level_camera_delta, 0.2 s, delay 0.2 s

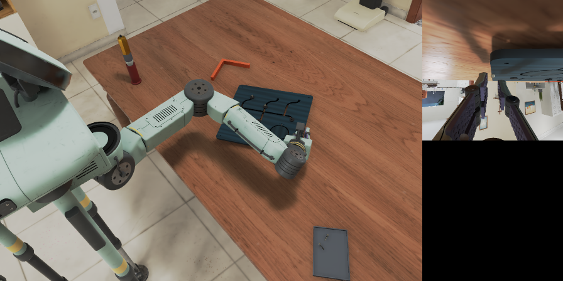R 210 965 821, 31 47 83, -94 0 35, 16. Base. Camera 1014, -8 76 65, 99 11 0

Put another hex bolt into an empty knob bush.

R499507497514500495500 B500500500
